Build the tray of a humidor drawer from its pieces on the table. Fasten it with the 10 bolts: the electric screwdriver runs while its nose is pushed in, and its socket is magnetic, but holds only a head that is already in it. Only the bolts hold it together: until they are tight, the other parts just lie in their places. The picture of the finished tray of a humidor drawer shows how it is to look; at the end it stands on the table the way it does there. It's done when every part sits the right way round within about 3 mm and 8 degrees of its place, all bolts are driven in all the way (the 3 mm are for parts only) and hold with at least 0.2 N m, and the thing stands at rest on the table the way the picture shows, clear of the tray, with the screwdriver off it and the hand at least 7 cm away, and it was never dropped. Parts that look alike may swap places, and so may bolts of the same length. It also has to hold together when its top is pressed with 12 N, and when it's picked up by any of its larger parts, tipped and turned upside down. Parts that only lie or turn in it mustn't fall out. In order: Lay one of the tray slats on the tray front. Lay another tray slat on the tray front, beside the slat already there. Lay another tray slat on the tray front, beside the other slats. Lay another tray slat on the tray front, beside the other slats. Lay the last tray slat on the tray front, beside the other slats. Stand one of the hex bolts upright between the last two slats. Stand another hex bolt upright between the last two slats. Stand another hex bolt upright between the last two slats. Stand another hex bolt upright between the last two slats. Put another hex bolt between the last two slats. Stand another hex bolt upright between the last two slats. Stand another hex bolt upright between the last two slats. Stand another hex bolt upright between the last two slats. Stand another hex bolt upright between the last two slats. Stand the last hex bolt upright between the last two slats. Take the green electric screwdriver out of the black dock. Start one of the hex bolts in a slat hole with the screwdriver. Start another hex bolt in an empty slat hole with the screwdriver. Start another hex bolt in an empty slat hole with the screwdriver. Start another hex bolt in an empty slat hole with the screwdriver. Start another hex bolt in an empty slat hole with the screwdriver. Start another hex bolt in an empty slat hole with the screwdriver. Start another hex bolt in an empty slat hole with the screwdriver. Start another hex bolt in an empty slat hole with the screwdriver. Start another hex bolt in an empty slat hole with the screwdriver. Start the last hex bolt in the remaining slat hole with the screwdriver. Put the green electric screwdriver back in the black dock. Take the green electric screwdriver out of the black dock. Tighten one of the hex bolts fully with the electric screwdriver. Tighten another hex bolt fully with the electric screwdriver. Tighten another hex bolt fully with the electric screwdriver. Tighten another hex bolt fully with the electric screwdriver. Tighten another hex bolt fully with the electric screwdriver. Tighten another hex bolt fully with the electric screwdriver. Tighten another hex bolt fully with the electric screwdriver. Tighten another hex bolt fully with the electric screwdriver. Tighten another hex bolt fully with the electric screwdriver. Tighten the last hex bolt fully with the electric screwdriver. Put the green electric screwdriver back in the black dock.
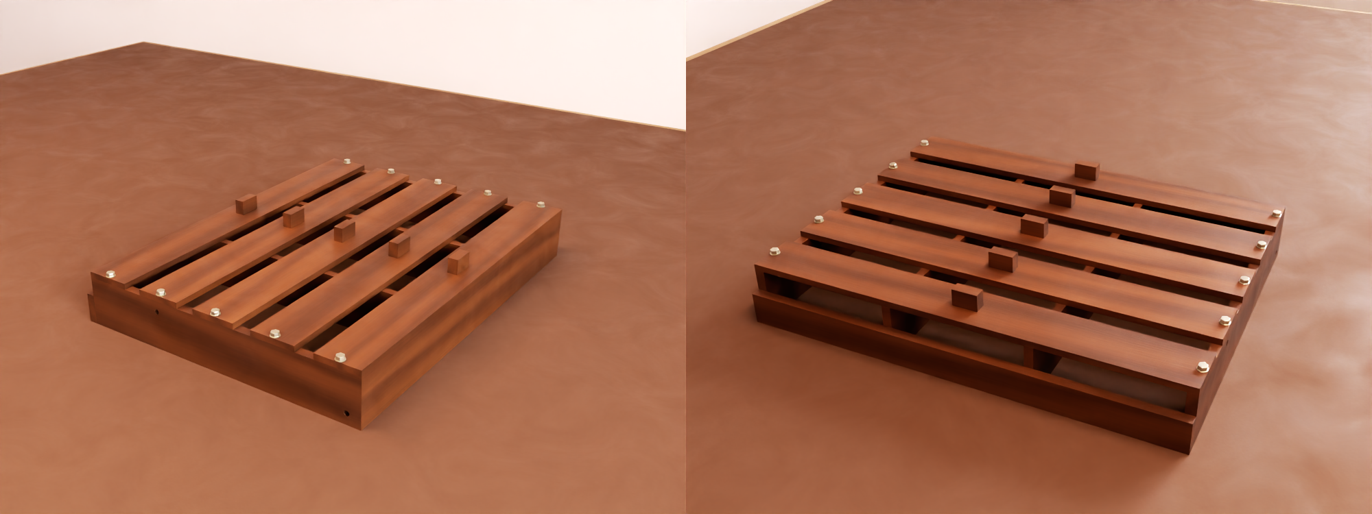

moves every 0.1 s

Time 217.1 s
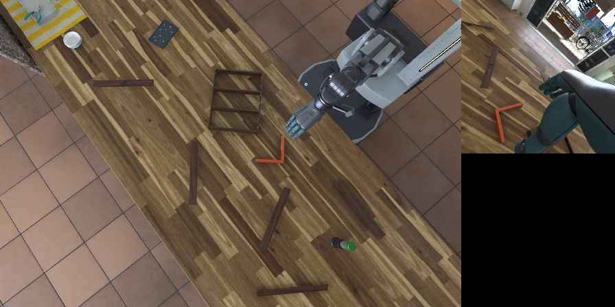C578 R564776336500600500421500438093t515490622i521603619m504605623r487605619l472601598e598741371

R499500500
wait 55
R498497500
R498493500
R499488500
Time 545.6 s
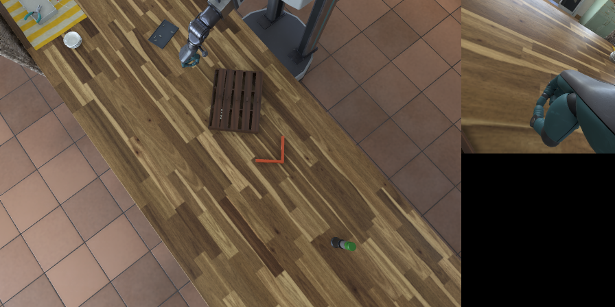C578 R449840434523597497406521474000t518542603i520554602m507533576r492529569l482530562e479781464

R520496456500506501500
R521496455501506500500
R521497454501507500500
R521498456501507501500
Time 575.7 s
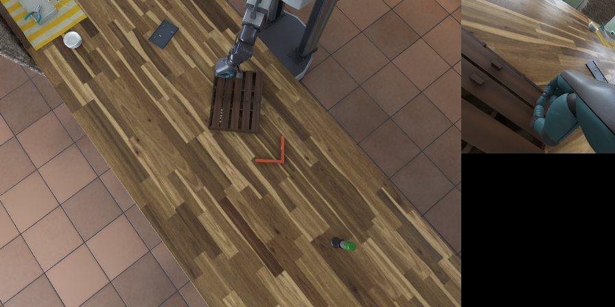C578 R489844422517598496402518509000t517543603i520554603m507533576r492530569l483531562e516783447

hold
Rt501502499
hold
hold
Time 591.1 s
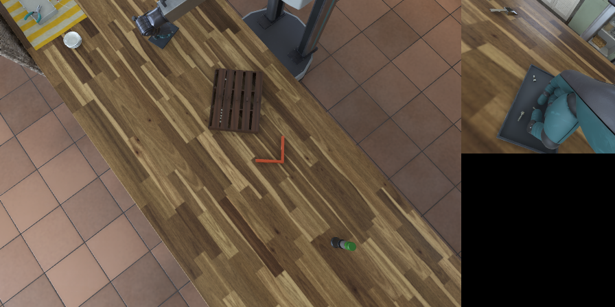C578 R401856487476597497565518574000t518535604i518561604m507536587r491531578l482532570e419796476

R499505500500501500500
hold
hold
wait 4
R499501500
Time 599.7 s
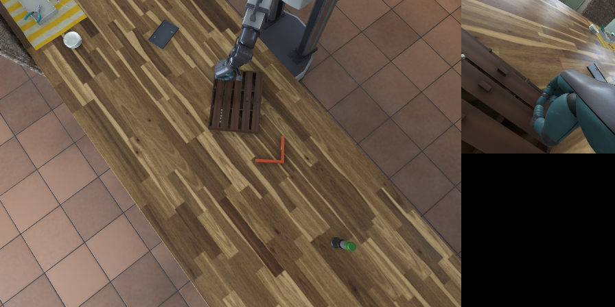C578 R488844418517598496402517508000t517543603i520554602m507533577r492530569l483531561e515783444

Rt500501500
hold
hold
hold
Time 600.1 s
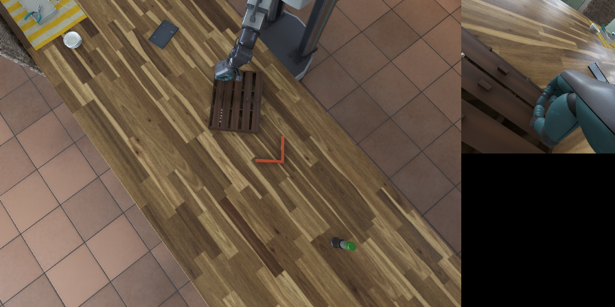C578 R488844418517598496402517509000t517543603i520554603m507533577r492530569l483531561e515784444

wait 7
R499501500t501502499i501498499
R499502496i501497498m500500498r500500498l501500500
R498503492t501503498m500499497r500500496l501500499
R497504492t500503498m500499496l501500498
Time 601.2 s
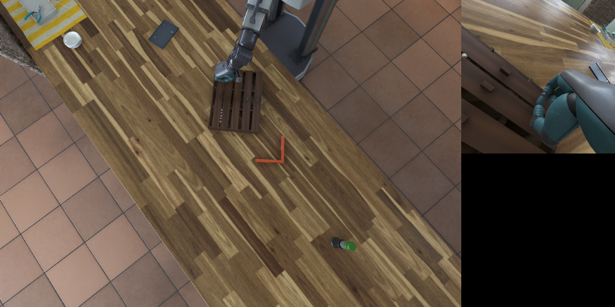C578 R488845417517598496402517509000t518543603i520554602m507533575r492530568l483531560e515784442

R498505495m500499497r500500496
R499505498
R499504500m500500498
hold
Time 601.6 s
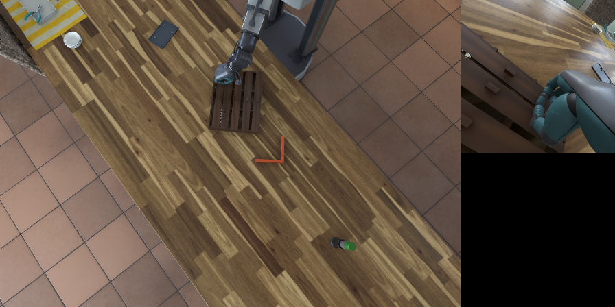C578 R487847415517598496402517509000t518543603i520554602m507532572r492530565l483531558e515786441

hold
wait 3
Ri500498499l501500500
Rt500501499i500499499r500500499l501500500
Rt500499500i500501500r500500501l500500501
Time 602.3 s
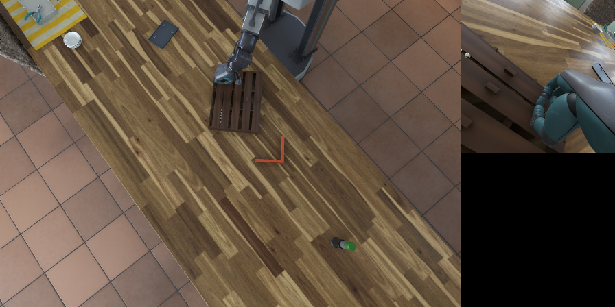C578 R487847415517598496402517509000t518543603i520554602m507533571r492530565l483531558e515786441

Rr500500501l500500501
Rt500499500r499500500
Rt500497500i499503501m500501505r500500503l500500504
Rt500497501m499502510r500500505l500500505
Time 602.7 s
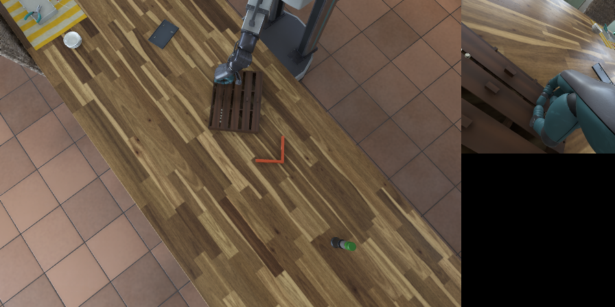C578 R487847415517598496402517509000t518542603i520555603m507533572r492529567l483531559e515786441

Rt500497501m499502511r500500506l500500506
Rm499502508r499500505l500500506
R498499500m500501505r499500504l500500505
R498497500t500498500i500501500m500501503r499501503
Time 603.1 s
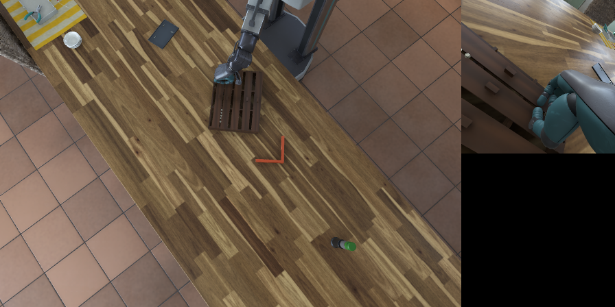C578 R487847415517598496402517509000t518539604i519558603m506535584r492530574l482530566e515786441

R499494501t500497500i500502501m500501503r500501502l500501502
R500492503t500498500r500501502l500501502
R500492505t500498500i499502501r500501502l500501502
R500492507l500501502
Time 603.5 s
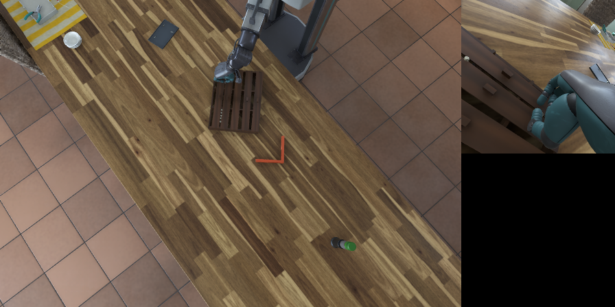C578 R487844416517598496402517509000t518536604i519560604m506536586r491531577l482531569e515784442

R499494507l500501502
R499496506
R499498504
hold
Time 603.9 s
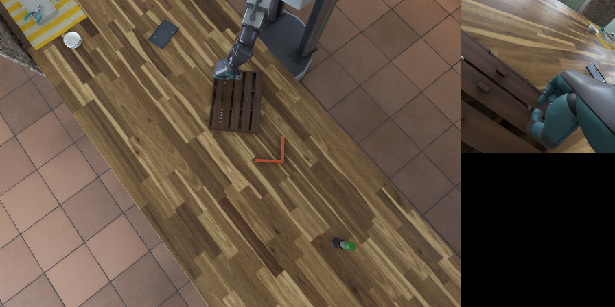C578 R488842419517598496402517509000t518536604i519560604m506536587r491531578l482532570e515782445

hold
hold
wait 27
R495499502500499500500
R489498504500497500500
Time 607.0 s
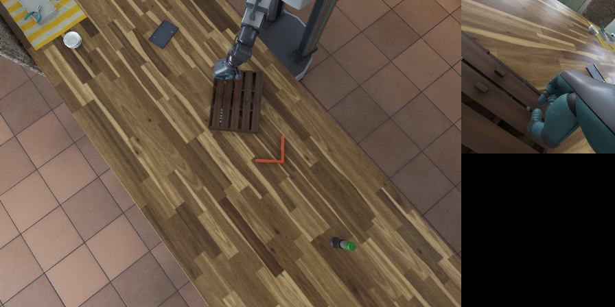C578 R486842419517598497402517507000t518536604i519560604m506536587r491531578l482532570e515782445

R480498508499493500500
R473498511499490500500
R465497514499487501500
R458496517498485501500
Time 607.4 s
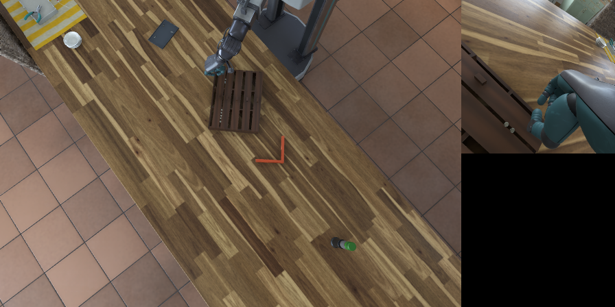C578 R474841424517599498402517491000t518536604i519560604m506536587r491531578l482532570e506781451

R454496520498483501500
R453497522498482501500
R454498524497482501500
R455500527497483501500
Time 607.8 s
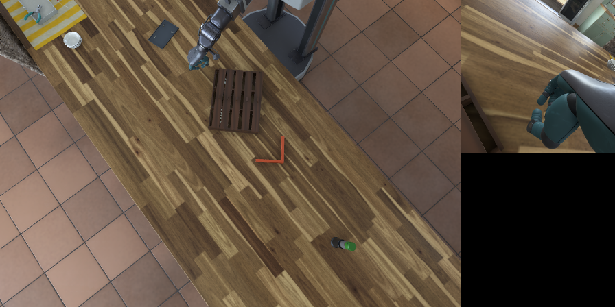C578 R455839434517599499407515465000t518536604i519560604m506536587r491531578l482532570e489780464

R457500530497482501500
R459500531498482501500
R461500534498482501500
R464502536498481501500
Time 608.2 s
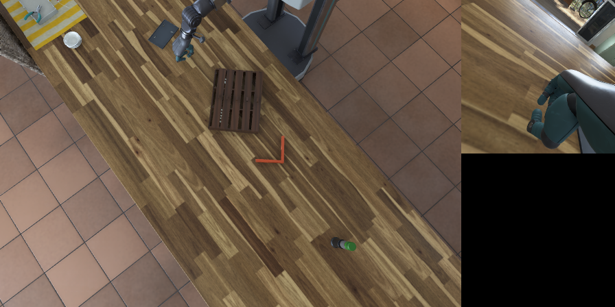C578 R438840447516599500420513442000t518536604i519560604m506536587r491531578l482532570e472781479

R468504538498481500500
R470506540498482500500
R473507541498482500500
R475508542498482499500
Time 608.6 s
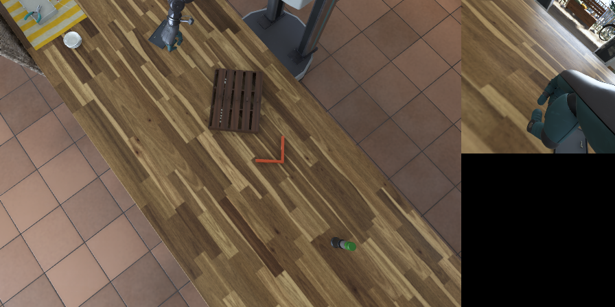C578 R426842465516599501438511422000t518536604i519560604m506536587r491531578l482532570e456783496

R477509544498482499500
R478509544499482499500
R479509544499483499500
R481509542499484499500
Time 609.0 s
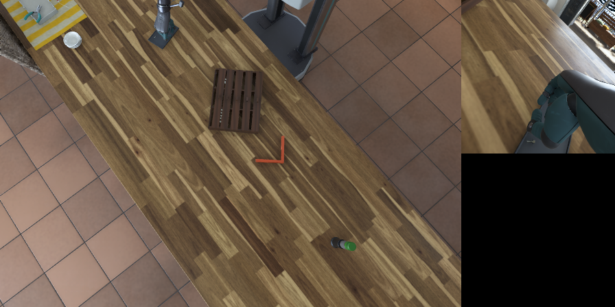C578 R417846483517599502460509409000t518536604i519560604m506536587r491531578l482532570e441788513

R484511537499486499500
R488513530500489499500
R493514518500493499500
R497514507
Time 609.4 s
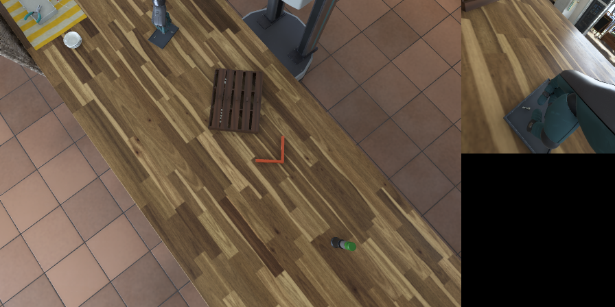C578 R413851494517598503474508404000t518536604i519560604m506536587r491531578l482532570e432793524

R499510500
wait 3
R500500500
hold
hold
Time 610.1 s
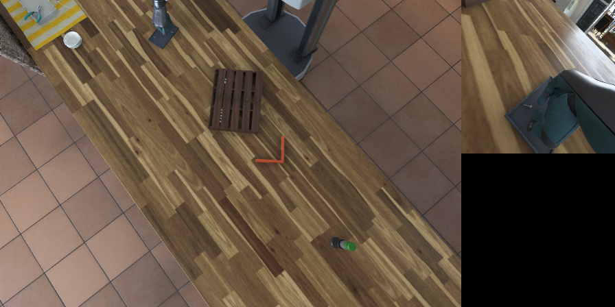C578 R413853494517598504473508404000t518536604i519560604m506536587r491531578l482532570e431795524

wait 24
R501502498
R504504497
R507505496501500500500
R508506496
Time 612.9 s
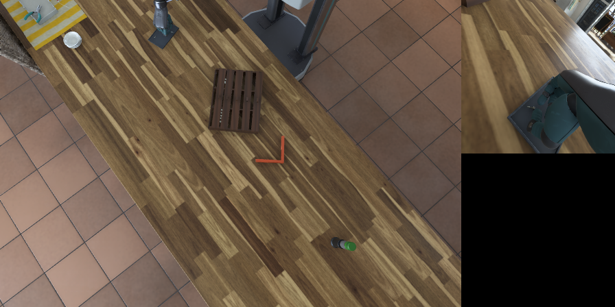C578 R415854493517598504473509404000t518536604i519560604m506536587r491531578l482532570e433795523

R506507497
R503507499
R501505500
hold
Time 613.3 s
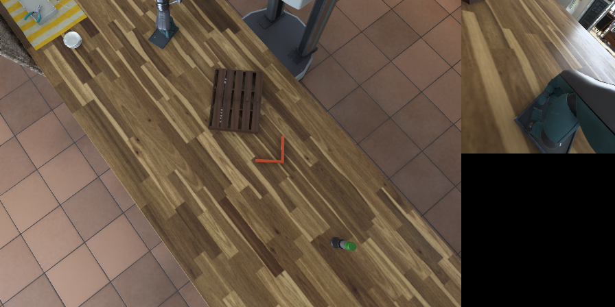C578 R417857493517598505473509404000t518536604i519560604m506536587r491531578l482532570e435798522

hold
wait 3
R499501499
hold
R500502499
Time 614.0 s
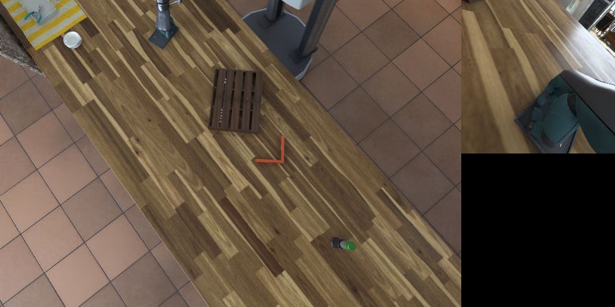C578 R416857493517598505473509404000t518536604i519560604m506536587r491531578l482532570e435798522

R500502500
R500503500
hold
Ri500500501
Rt500503499i500498499m500500498r500499498l501500499
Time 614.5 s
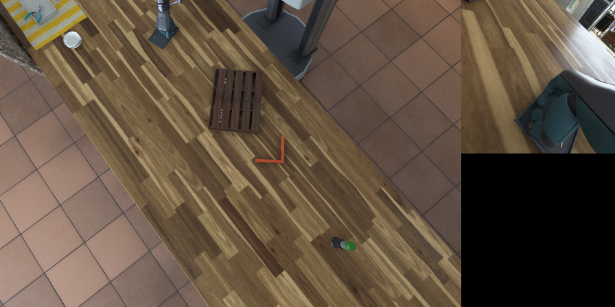C578 R417858492517598504473509404000t518536604i519559603m506536587r491531578l482532570e435798522

Rt500504498i500496498m500498496r500499496l501499496
Rt500505498i500496498m500498496l502499496
R499502500t500504499i500497499m500498496r500499496l502499496
Ri500498500m500498496r500499496l502500496
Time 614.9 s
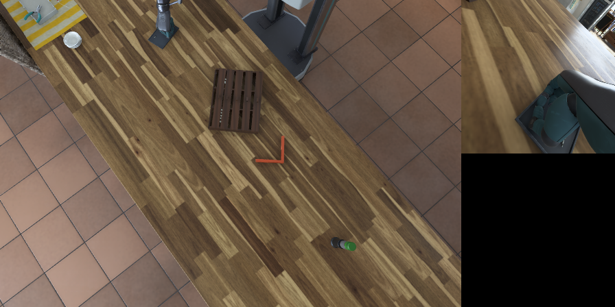C578 R417858493517598505473509404000t518541602i520555601m506534581r492530574l483531565e435799522

Rt500502500m500499496r500499496l501499496
R500502500i500499500m500499496r500499496l501499496
Rt500502500i500498500m500499496r500499496l500500497
Rr500499496
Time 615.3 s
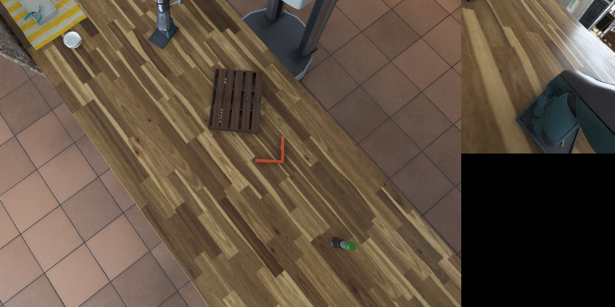C578 R417858493517598505473509404000t518542602i520554602m506532577r492529570l484530560e435799522

R499503499m500500497r500500496
hold
hold
Rr500501498
hold
Rl500500501
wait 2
R499502500
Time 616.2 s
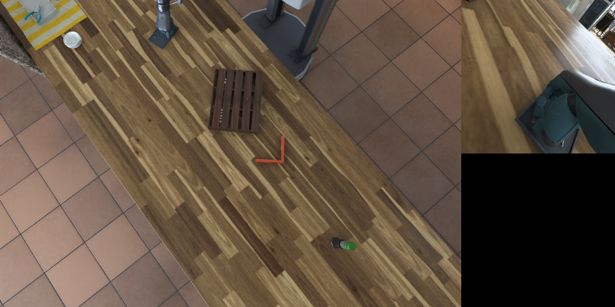C578 R417858493517598504473509404000t518542602i520554602m506532574r492530567l483531559e435799522

R499501500r500500498
R499499500t500501501
R499497500m500501501r500500499l501500502
R500495499t500502500
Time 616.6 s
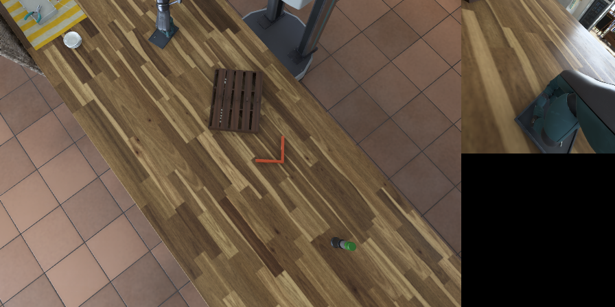C578 R416857493517598505473509404000t518542603i520554602m507533575r492530567l483530560e435798522

R500492499m500501502r500500501
R500492500l500501502
hold
hold
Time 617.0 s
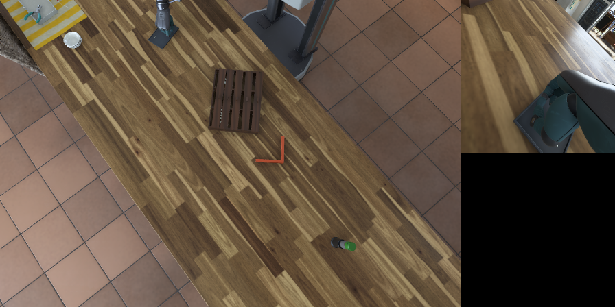C578 R417855493517598505473509404000t518543603i520554603m507533576r492530569l483531561e435796522

hold
Rl501500501
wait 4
R500500499500501500500
R501498495500502500500
R504497491500503500500
R507495486500506501500
